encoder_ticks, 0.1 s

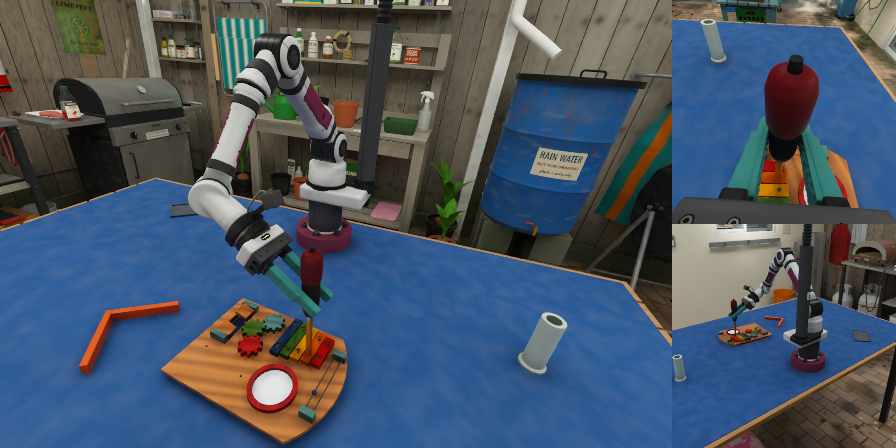R joints 7 42 102 50 77 19, 437 160 157, 11 85 -51, 99 -13 0, 29. Camera 786 292 485, -85 -28 -46, -34 94 7
2122,2531,3207,2615,2920,2259,29

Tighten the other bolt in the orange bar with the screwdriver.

2121,2532,3205,2613,2917,2263,19
